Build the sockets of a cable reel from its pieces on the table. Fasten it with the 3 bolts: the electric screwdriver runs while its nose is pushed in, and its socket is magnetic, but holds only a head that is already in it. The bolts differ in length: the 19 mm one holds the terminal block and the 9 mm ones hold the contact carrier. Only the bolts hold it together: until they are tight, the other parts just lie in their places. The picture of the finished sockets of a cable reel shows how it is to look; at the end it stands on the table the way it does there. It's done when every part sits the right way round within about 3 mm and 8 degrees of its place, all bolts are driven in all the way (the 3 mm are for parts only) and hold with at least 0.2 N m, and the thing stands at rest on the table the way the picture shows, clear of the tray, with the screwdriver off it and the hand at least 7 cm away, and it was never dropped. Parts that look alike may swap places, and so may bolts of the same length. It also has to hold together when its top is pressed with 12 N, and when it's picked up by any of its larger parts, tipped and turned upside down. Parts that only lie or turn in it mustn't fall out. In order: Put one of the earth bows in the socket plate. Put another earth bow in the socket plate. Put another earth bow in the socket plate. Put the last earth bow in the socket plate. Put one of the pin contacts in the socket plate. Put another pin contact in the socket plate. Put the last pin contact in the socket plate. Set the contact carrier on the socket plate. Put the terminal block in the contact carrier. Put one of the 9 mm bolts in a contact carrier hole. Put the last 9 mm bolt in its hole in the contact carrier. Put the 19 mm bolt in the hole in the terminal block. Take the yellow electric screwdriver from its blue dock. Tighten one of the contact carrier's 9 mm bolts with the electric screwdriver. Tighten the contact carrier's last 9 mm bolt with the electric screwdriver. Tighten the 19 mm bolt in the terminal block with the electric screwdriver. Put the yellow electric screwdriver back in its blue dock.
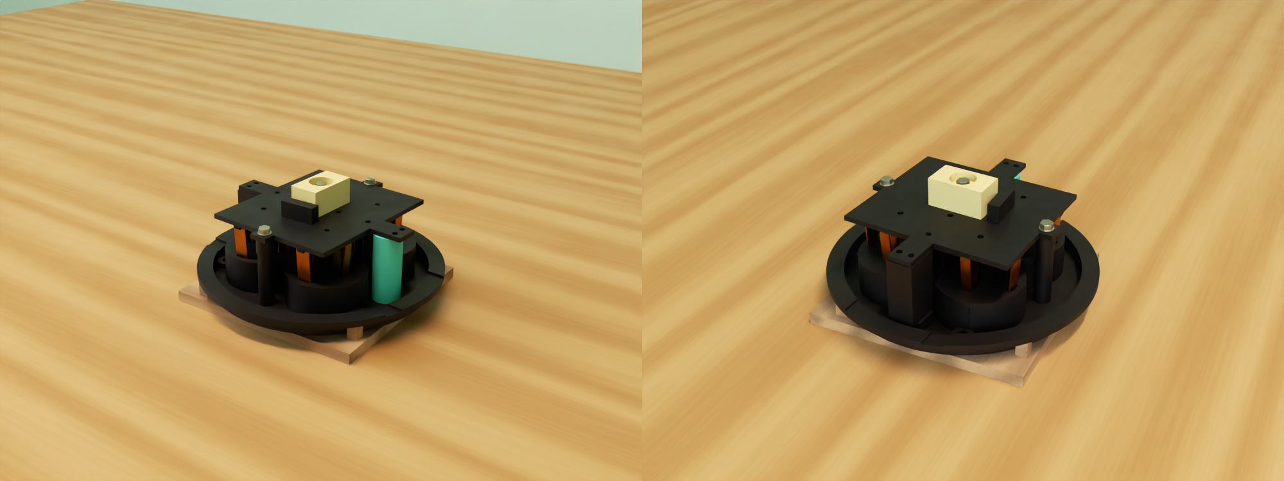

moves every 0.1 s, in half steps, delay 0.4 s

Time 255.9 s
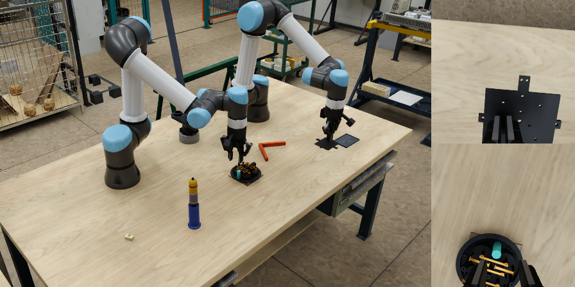C531 R519739611500600501410499544036 L624735648500600500436500423004

R421498435499456503500 L404490477498450501500
R421496435499456503500 L402496478499450503500
R420496433498456501500 L400500479499450503500
R417500433498456501500 L399506482500450500500
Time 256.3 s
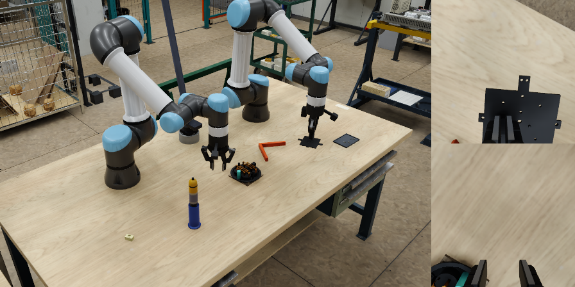C531 R502739596500600501401500512036 L602731644501600500469500405004

R415502434499456503500 L401510486500450500500
R415504434499456503500 L401518486498450501500
R420504433499458503500 L403524485498452501500
R417504433498456504500 L402528483498452501500
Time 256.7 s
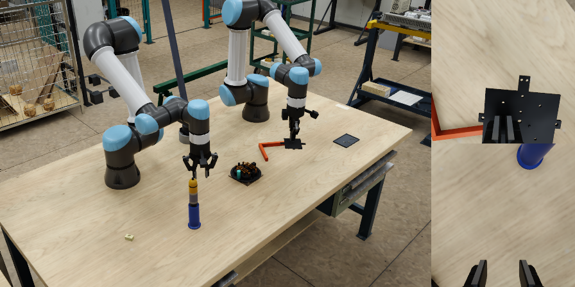C531 R485739582501600501402501480036 L581730640501600500506500400004

R415504434497456502500 L406528481498452501500
R415502434498456501500 L414526483499456503500
R414500432499456503500 L425524486499462503500
R418500434499458503500 L446518490498472501500
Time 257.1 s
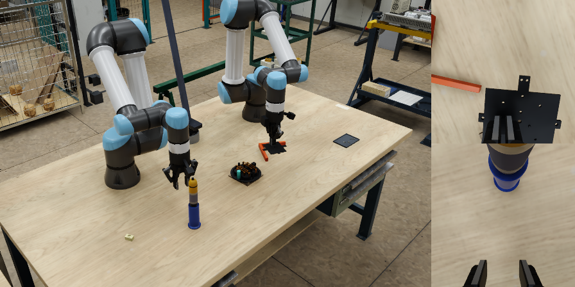C531 R467739568501600501414502449036 L560734637502600501542500409004

R420502433499458503500 L464512493498482501500
R424502438498460501500 L479506496498490501500
R434500446498466501500
R449498460499474503500 L499502498
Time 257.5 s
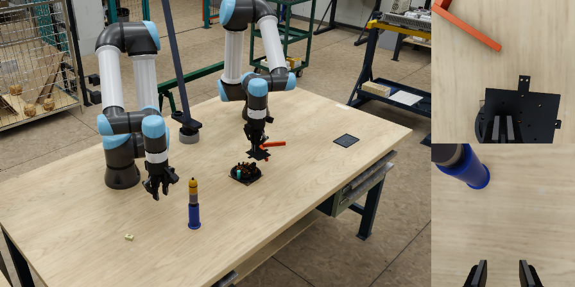C531 R449740553501600501435501424036 L542740633501600501568500426004

R466500473499482503500
R480500486498490501500
hold
R499500498
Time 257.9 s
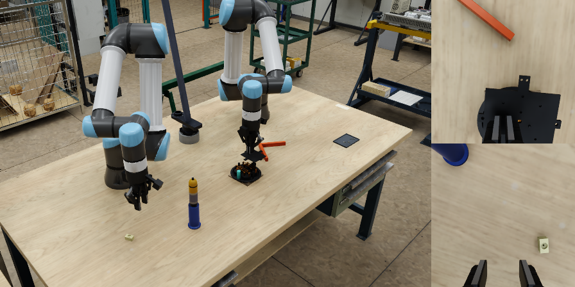C531 R434740541502600501458501409036 L538741633501600500572500431004

hold
hold
hold
hold
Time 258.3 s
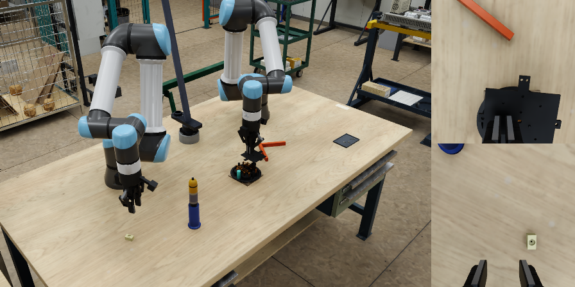C531 R431740539502600500464501407036 L538741632501600500572500431004

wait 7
L496500498
L490504490
L483508482
L475514473501500502500
L471518470
L473522474499500503500
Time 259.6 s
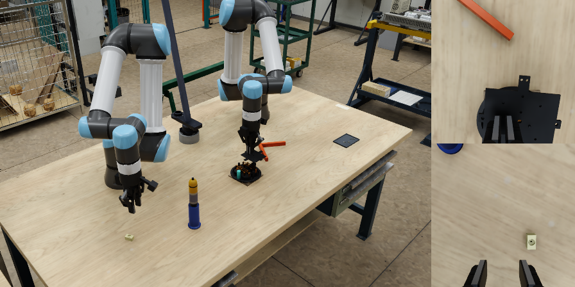C531 R431740538501600500464500407036 L538741632501600500572500431004

L481524479500500504500
L489522488
L496518498
L499510503500500500500
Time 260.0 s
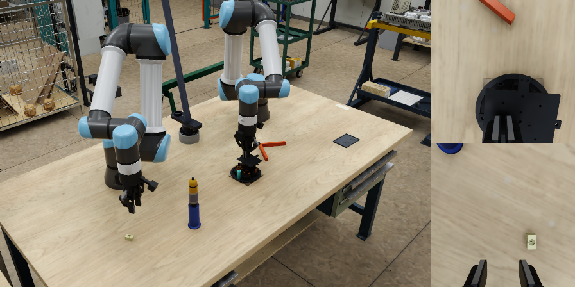C531 R431740539501600500464500407036 L533744627500600501572501431004

L501506502
hold
hold
hold
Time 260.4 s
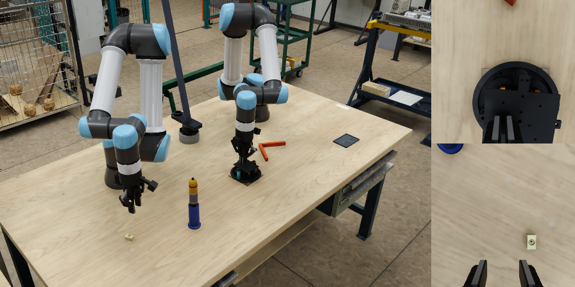C531 R431740539501600500464500407036 L530749624499600502572502431004

hold
hold
L498500501499500498500
L499500503496500498500
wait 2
L500500500
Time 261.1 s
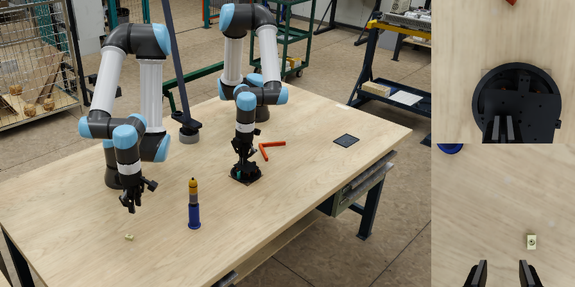C531 R431740539501600500464501407036 L530749624499600502572502431004

hold
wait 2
L500500500502500499500
L501500502
hold
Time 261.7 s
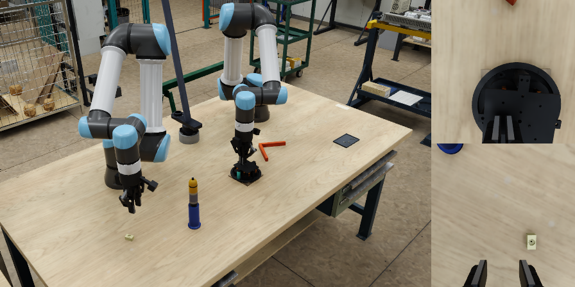C531 R431740539501600500464501407036 L530749625500600500572500431004

hold
hold
hold
hold
L499500498501500497500
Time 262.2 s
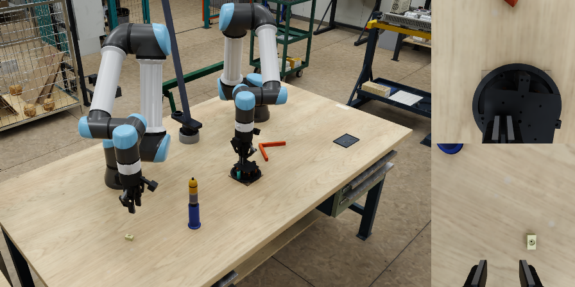C531 R431740539501600500464501407036 L530749625500600501572501431004

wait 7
L500502500
hold
L500504500
hold
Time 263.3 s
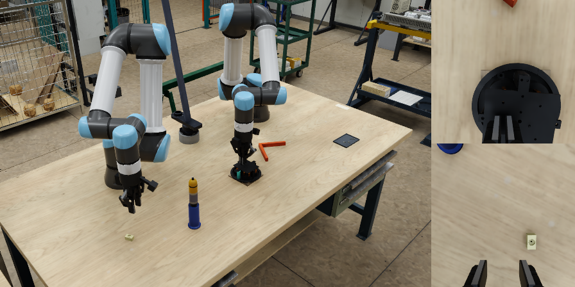C531 R431740539501600500464501407036 L530749625501600501572500431004

L500502500
L500502500
hold
L500504500
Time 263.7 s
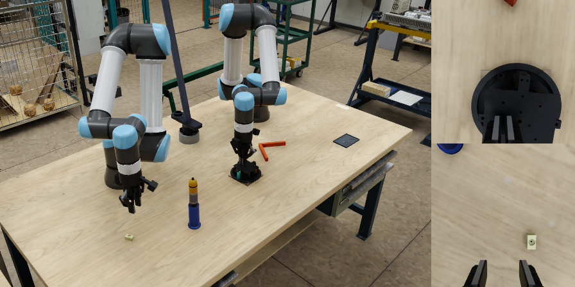C531 R431740539501600500464501407036 L530750625501600502572500431004

hold
hold
hold
L500502500
hold
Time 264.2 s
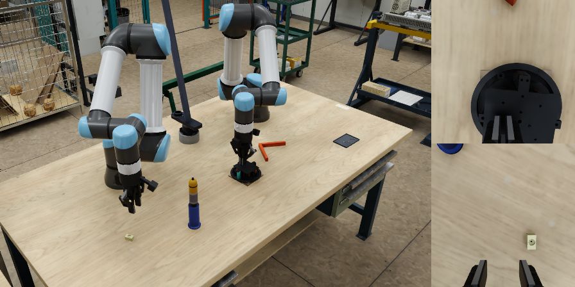C531 R431740539501600500464501407036 L530750625501600501572500431004

hold
hold
hold
L500502500502500499514
L500502500502500499509
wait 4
L500498500
L500494500
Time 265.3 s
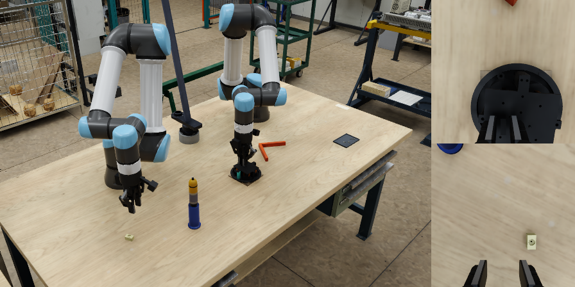C531 R431740539501600500464501407036 L530751625501600502572500431015

L500486500
L500478500
L500476500
L500480500
L500484500
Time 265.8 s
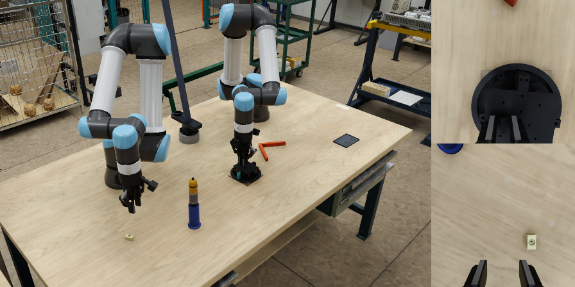C531 R431740539501600500464501407036 L530750625502600502572500431015

hold
hold
hold
hold
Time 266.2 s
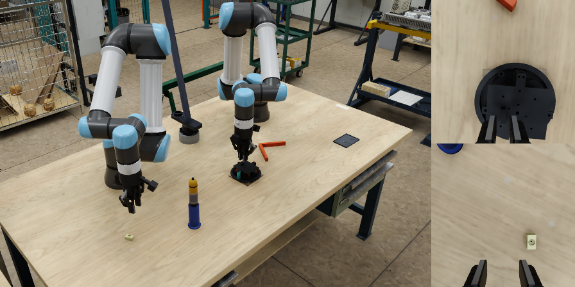C531 R431740539501600500464501407036 L530745625502600502572500431015

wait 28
R499502498
R494510490
R490524478
R484538465501498502500
R479550456
R479558456
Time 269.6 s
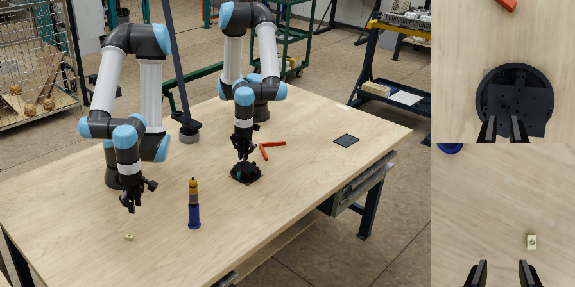C531 R431740538501600500464500407036 L530744625502600502572500431015

R483560463497500499500
R491556480
R497548495
R500532500
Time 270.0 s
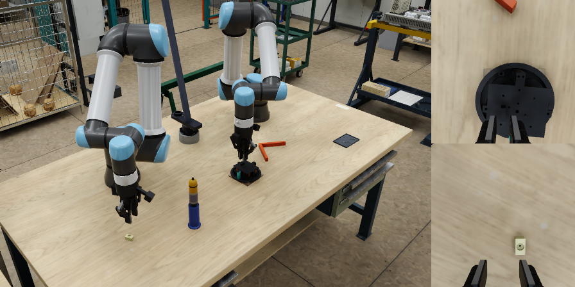C531 R427747531501600501465501406036 L530744625502600502572500431015

R500518500
R500508500
hold
hold
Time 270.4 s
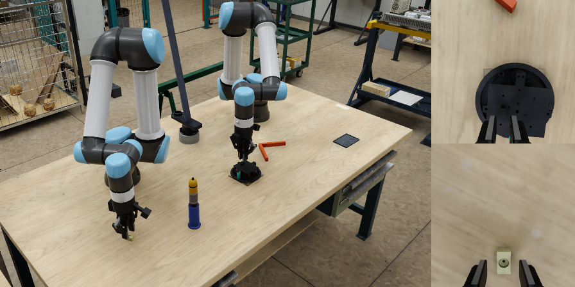C531 R425759527501600501465501406036 L530744625502600502572500431015

hold
R500500500500500500474
hold
hold
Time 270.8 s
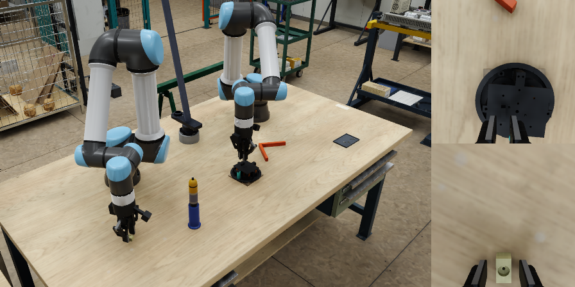C531 R425762527501600500465500406036 L530744625502600502572500431015

hold
hold
hold
hold
hold
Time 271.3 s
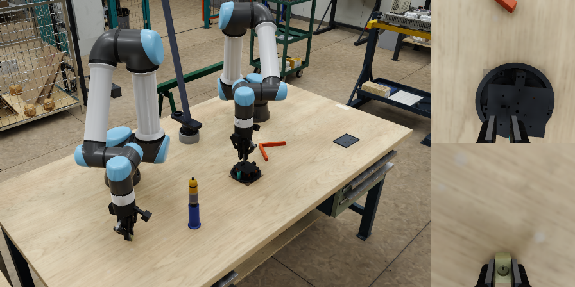C531 R425762527501600500465500406015 L530744625502600502572500431015

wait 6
R502490499 L499490498497504499500
R501472497 L499476498496510500540
R502446503500496500500 L494468494492526502540
R504422511504494500500 L488472491486548504540
R516418532508486498500 L484478488479562503514
R531430561516474495500 L481484488475568501500
R538452582521464492500 L481486488475568496500
R542468591523460489500 L481488488475566493500
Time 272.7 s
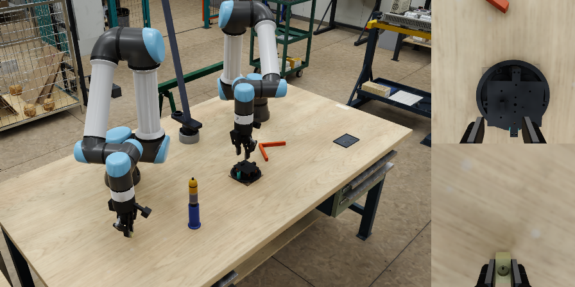C531 R425756527501600500466500406015 L530740624501600498565498424056

R543476593524458486500 L483490487474564492500
R544474592523458484500 L483488487472566491500
R549474587522460482500 L484488488471564487500
R557474587523458480500 L484490488472564484500
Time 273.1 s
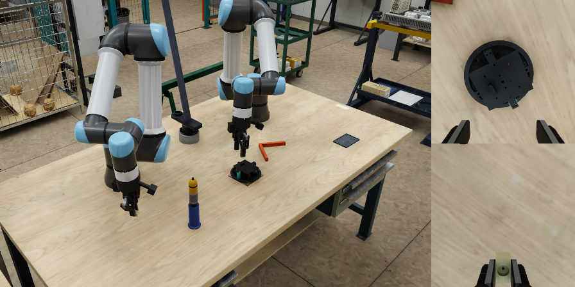C531 R431741538503600508483509402015 L526736621496598482522483404070

R565478580522456478500 L483490487471562482500
R573484573523456475500 L483488487469560479500
R581486568523458473500 L483488487467560475500
R587488563521460469500 L483488487467558475500
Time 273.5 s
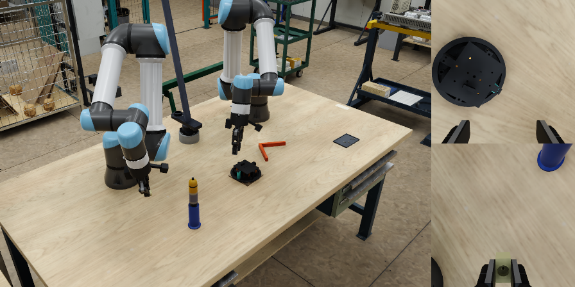C531 R440736558509596525515523404015 L522734618491594466472465411070

R591490553520460467500 L484488488468556472500
R595492544519462466500 L482488489466554469500
R597494536519464466500 L481486488465552467500
R599496528518468464500 L481486488464550466500
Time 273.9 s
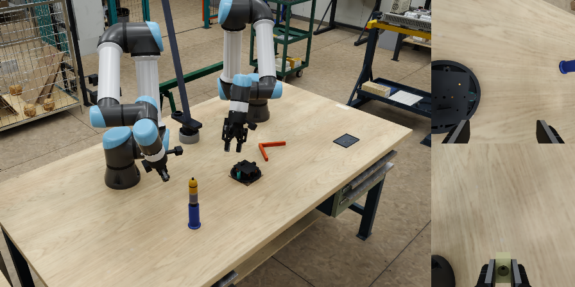C531 R456732574513590543549532419015 L518731616486586451431456443070

R603498526518470464500 L482490485465548463500
R603500526516472463500 L483494482464546461500
R592502523512476465500 L482506473470536469500
R578502519511480468500 L482522462481522479500
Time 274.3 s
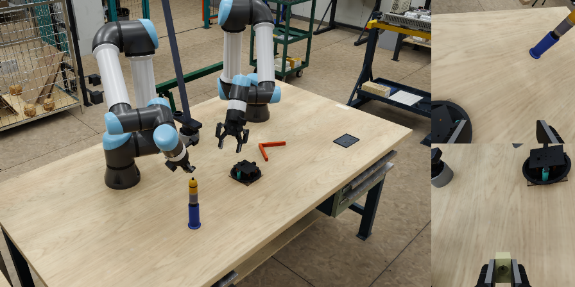C531 R476730585517579558577526441015 L515728613481576437407467487070

R555500512509486476500 L485526462491510492500
R535502508507492484500 L489520474
R519502505504496491500 L494514485
R508500502
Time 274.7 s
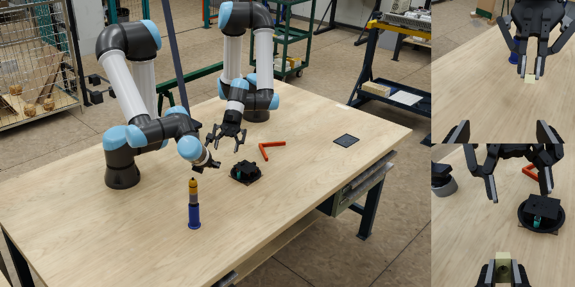C531 R497729590521567571592510463015 L511727609478564427403495525070

hold
hold
hold
L502500499
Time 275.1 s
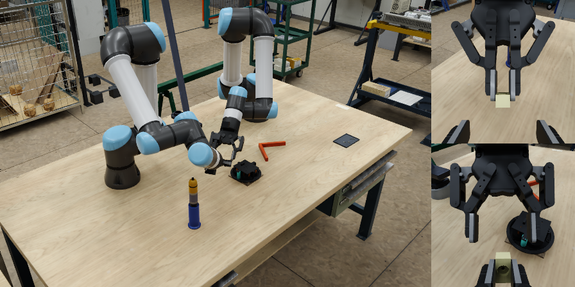C531 R505730592523561576595500470015 L508731603477562425404500529070

hold
L500500500
hold
hold
hold
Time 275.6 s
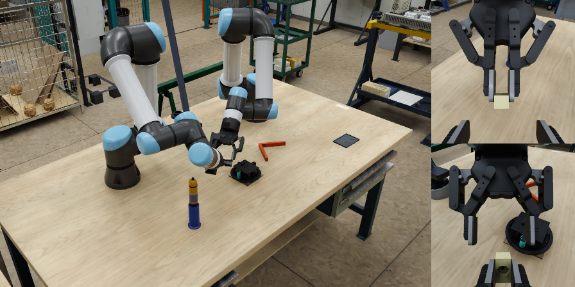C531 R506729592524561576595500470015 L509731603477562425404499529070

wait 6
R503500501500502504500 L503496505
R508502507498508513500 L507488517
R515504514493520525500 L519480533503498501500
R522504522490532538500 L540474553507494505500
R528504528488542546500 L562478563512490509490
R530508531484546548500 L576494562519486512500
R530508531483550547500 L583506556522482515500
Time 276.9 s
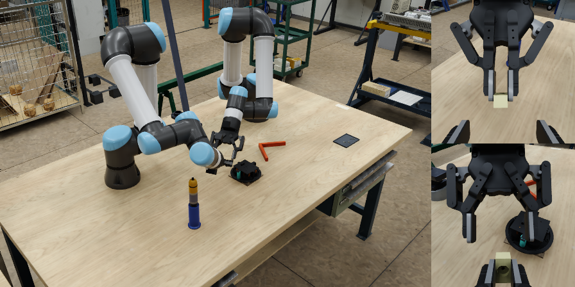C531 R506730593523562575595504468015 L509730604477562425404499529070

R530506531484552544500 L586508552522480515500
R530506531482554541500 L587510551524480514500
R530504531481556539500 L587510551523480512500
R530504531482558536500 L589508550523478512500
